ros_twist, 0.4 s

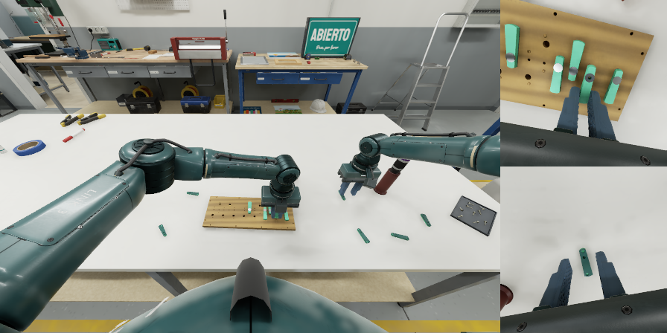R 528 -361 48, -1 0 -100, 1 100 0, 32. L 438 -88 37, 1 0 -100, -4 -100 0, 13. Base. Head 0 42. Camera 113 0 546, 74 0 -67, 0 -100 0

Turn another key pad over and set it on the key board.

right_twist: {linear: {x: 0.002, y: -0.001, z: -0.016}, angular: {x: 0.00, y: 0.00, z: 0.00}}
right_gripper: {position: 0.032}
left_twist: {linear: {x: 0.000, y: 0.000, z: -0.009}, angular: {x: 0.00, y: 0.00, z: 0.00}}
left_gripper: {position: 0.000}
cmd_vel: {linear: {x: 0.000, y: 0.000}, angular: {z: 0.000}}
head: {pan: 0.00, tilt: 0.00}
